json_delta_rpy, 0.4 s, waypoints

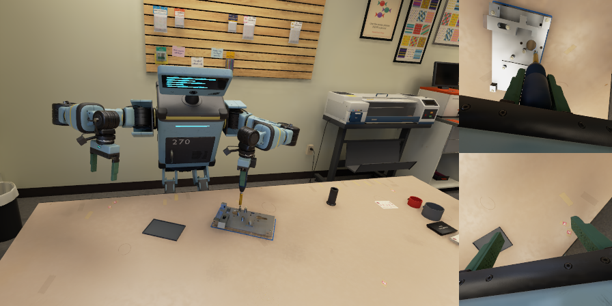R 454 -382 231, 12 -12 -98, -71 -70 0, 110. L 490 182 177, 0 -1 -100, -87 49 0, 34. Base. Camera 1467 -184 731, -89 27 -38, 26 96 7

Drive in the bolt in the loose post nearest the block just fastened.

{"right": {"position": {"x": -0.2, "y": 0.0, "z": 0.1}}, "left": {"position": {"x": 0.1, "y": -0.1, "z": -3.2}, "grip": 0.00}}
